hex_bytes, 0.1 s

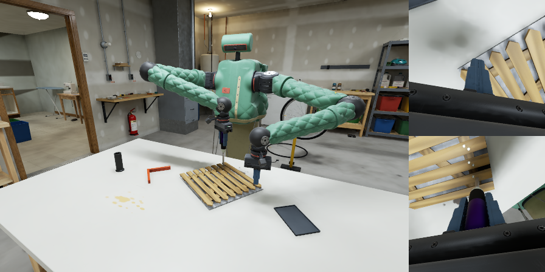R 103 372 1032, 2 100 0, -45 1 89, 29. L 231 468 785, 0 100 0, -96 0 29, 0. Base. Camera 539, 0 31 95, 100 0 0

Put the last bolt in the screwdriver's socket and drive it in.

8008007F17FF7FF7E3D2C800800800800800800F5D800800800
